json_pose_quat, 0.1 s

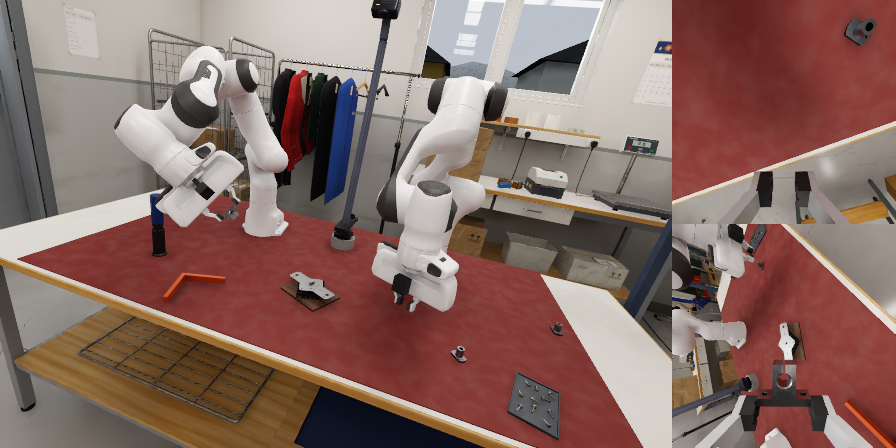R 616 -150 302, -33 67 -66, 55 -43 -72, 41. L 570 310 160, 0 0 -100, 43 90 -1, 18. Camera 1262 304 576, -90 -25 -35, -31 94 13
{"right": {"position": [0.616, -0.150, 0.302], "rotation": [0.412, -0.845, -0.340, 0.031], "gripper": 0.041}, "left": {"position": [0.570, 0.310, 0.160], "rotation": [0.002, -0.218, -0.976, 0.002], "gripper": 0.018}}

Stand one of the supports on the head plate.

{"right": {"position": [0.595, -0.101, 0.300], "rotation": [0.457, -0.802, -0.383, 0.004], "gripper": 0.031}, "left": {"position": [0.570, 0.302, 0.162], "rotation": [0.007, -0.212, -0.977, 0.017]}}
